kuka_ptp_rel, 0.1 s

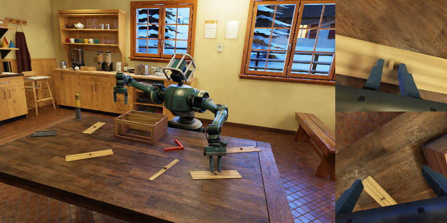R joints 147 70 -125 109 -67 103 -144, 371 -359 954, 0 1 -100, 0 100 1, 110. L joints 92 50 -102 42 -96 63 36, 624 581 788, 33 28 -90, 65 -76 0, 28. Torso joints 221. Base. Camera 1606 895 1369, -81 -52 -27, -55 83 5

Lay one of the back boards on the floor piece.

L: PTP_REL {A1 -0.23, A2 -0.20, A3 0.07, A4 -0.46, A5 0.13, A6 -0.17, A7 -0.25}
